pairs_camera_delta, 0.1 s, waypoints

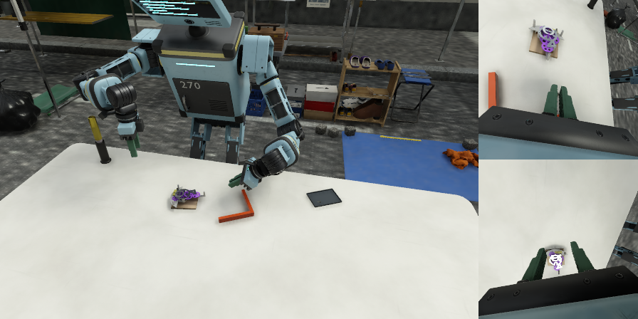R -371 -37 1069, 1 81 58, -10 -58 81, 48. L -26 90 1140, -70 40 59, 17 -71 68, 6. Base. Camera 818, -1 -81 -59

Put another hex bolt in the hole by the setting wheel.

L: position x=-92 y=-8 z=-3 rotation rx=-1.8 ry=-5.6 rz=+14.5 grip=-6 | base forward=+0 left=+0 turn_left=+0.0
